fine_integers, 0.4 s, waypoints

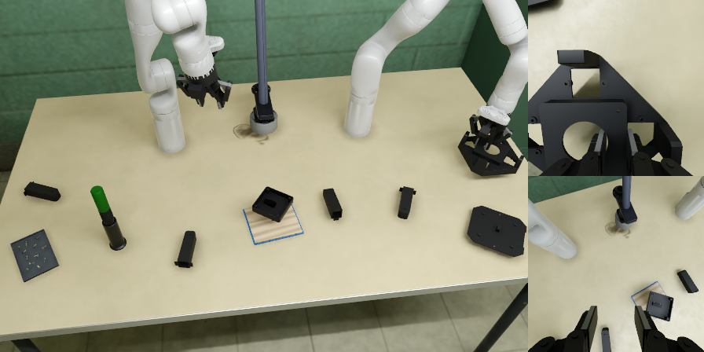R 335 -172 389, -30 12 -95, 34 94 1, 44. L 272 678 93, -1 -2 -100, -72 -70 2, 23. Camera 1292 -143 1121, -68 7 -73, 12 99 -1
33486,-17240,38893,-4784,-27753,-979,4403,27153,67766,9306,28734,-12112,-59,2296

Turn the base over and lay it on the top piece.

34274,-16014,38150,-9128,-22049,-4014,1592,28509,61273,13250,27763,-10513,-902,14
